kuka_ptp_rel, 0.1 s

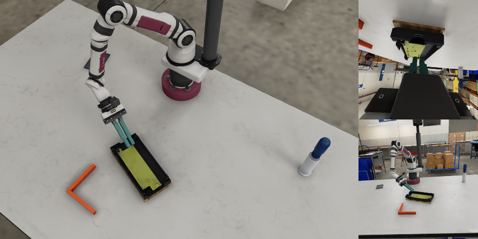R joints 26 46 117 54 66 0, 378 29 73, 27 75 -60, -95 32 -4, 6. Camera 766 509 1086, -47 -32 -83, -56 83 0

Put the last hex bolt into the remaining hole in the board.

PTP_REL {A1 1.57, A2 2.78, A3 -1.04, A4 -1.02, A5 3.80, A6 -2.84}
GRIP(0.0)
